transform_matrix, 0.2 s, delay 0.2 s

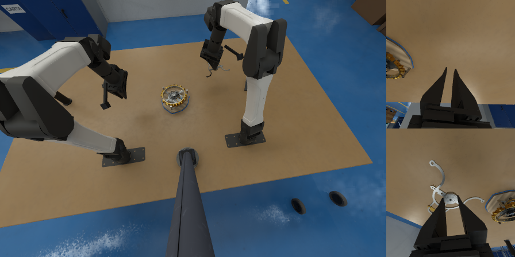R 453 -220 108, 11 13 -99, -90 44 -4, 30. L 322 264 111, 20 -6 -98, 28 96 -1, 17. Camera -103 -9 621, 38 -6 -92, -15 -99 0
right matrix: -0.431 -0.896 0.107 0.453 -0.887 0.443 0.134 -0.220 -0.168 -0.038 -0.985 0.108; gripper: 0.030
left matrix: -0.939 0.283 0.197 0.322 0.275 0.959 -0.065 0.264 -0.208 -0.006 -0.978 0.111; gripper: 0.017

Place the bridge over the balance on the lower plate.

right matrix: -0.257 -0.964 0.074 0.435 -0.951 0.266 0.157 -0.126 -0.171 -0.030 -0.985 0.111; gripper: 0.020
left matrix: -0.939 0.282 0.197 0.322 0.275 0.959 -0.065 0.264 -0.207 -0.007 -0.978 0.111
